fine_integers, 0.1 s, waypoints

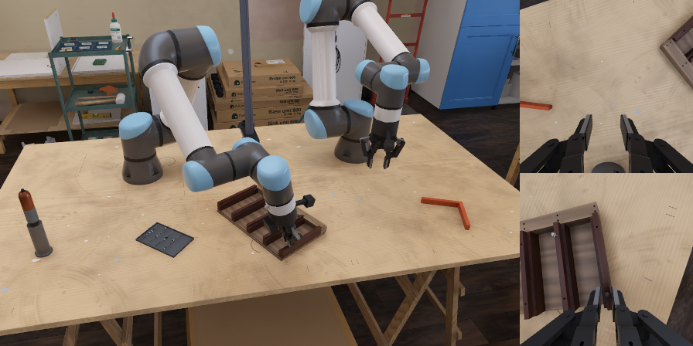R 595 2 834, -22 24 -95, 93 34 -13, 14. L 430 330 951, 0 0 -100, -26 -97 0, 40. Camera 1469 -268 1615, -83 18 -53, 20 98 1
59474,201,83378,-16338,-22972,-969,1400,42970,33009,95131,31112,-4093,62,4015

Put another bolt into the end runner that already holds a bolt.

59474,201,84878,-16337,-22974,-969,1400,42984,32965,95198,31111,-4094,61,4013
